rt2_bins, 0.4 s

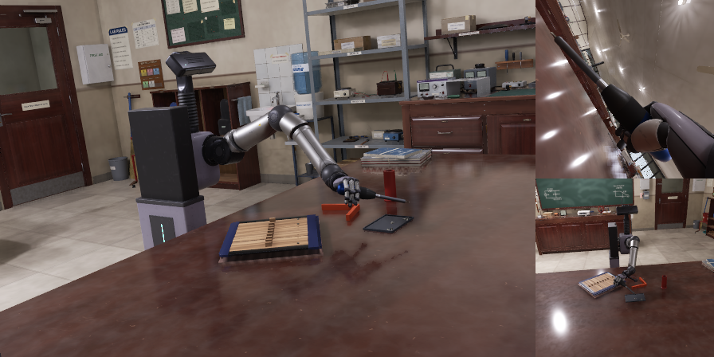R -119 -787 98, -63 -43 -65, -32 -62 72, 0, tips 11 47 98, 17 42 100, 4 31 100, -9 38 96. Base. Camera -1496 -1586 526, 76 61 -20, 60 -79 -11

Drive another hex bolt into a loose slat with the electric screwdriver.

0 85 136 175 137 179 151 255 128 128 128 128 128 128 128 128 128 128 128 127 128 128 128
